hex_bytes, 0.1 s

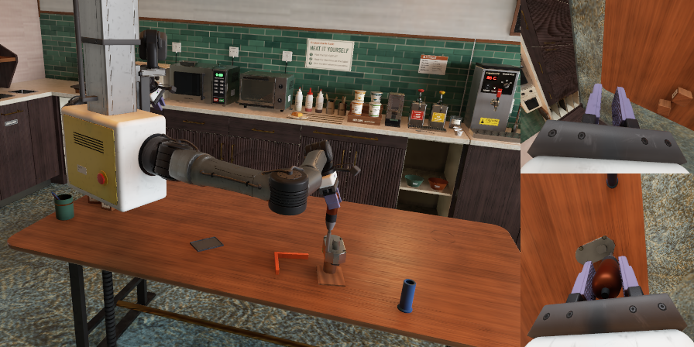R 276 553 1344, 37 92 -11, -27 0 -96, 36. L -440 398 2019, 22 82 53, -31 57 -76, 20. Base. Camera 867, 2 33 94, 100 -6 0

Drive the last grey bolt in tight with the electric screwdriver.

8158007CA800800800B86800800800800800800C9F800800800
